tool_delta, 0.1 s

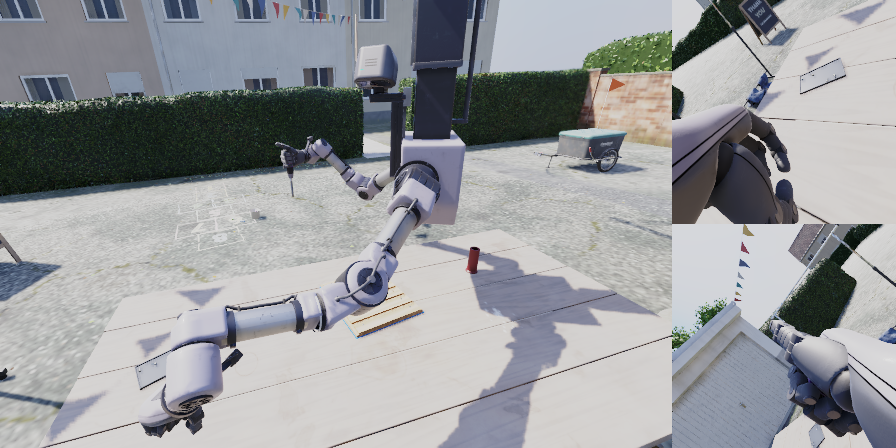R -219 266 1315, 7 -5 -100, -99 -7 -7, 0, tips 65 95 80, 21 35 64, 5 31 58, -11 29 54, -27 37 67. L -309 568 370, 0 100 0, 90 0 -43, 0, tips 15 -35 108, 22 -57 110, 5 -43 74, -11 -40 66, -27 -38 60. Base. Camera 734, -2 41 91, 100 5 0

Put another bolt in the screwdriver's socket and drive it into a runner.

R501501499500499500500t499500500i500503497m500504498r500501498l500500498 L501498500500500500501t500500500i500500500m500500500r500500500l500500500 B499530459
